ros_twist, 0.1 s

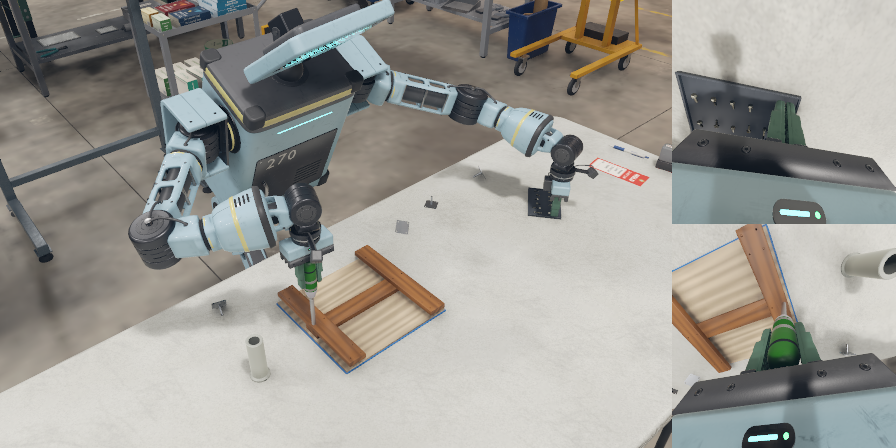R 451 -215 177, 0 0 -100, -12 -99 0, 31. L 533 614 15, 0 0 -100, 60 -80 0, 2. Base. Camera 1340 -779 1122, -65 47 -60, 61 79 -4

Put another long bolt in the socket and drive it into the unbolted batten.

right_twist: {linear: {x: -0.009, y: 0.004, z: 0.081}, angular: {x: 0.00, y: 0.00, z: 0.00}}
right_gripper: {position: 0.000}
left_twist: {linear: {x: 0.000, y: 0.000, z: 0.070}, angular: {x: 0.00, y: 0.00, z: 0.00}}
left_gripper: {position: 0.000}
cmd_vel: {linear: {x: 0.000, y: 0.000}, angular: {z: 0.00}}
